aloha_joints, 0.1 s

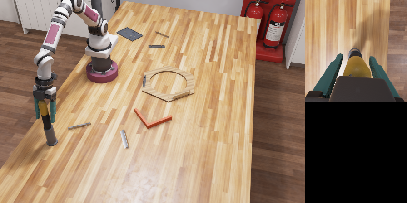R joints 94 37 87 -12 46 -12, -37 -522 149, -2 -29 -96, -100 6 1, 56. Camera 603 -1361 1107, -17 73 -66, 97 25 2
[1.640, 0.646, 1.513, -0.206, 0.802, -0.215, 0.70]

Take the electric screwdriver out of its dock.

[1.639, 0.647, 1.512, -0.207, 0.802, -0.214, 0.20]
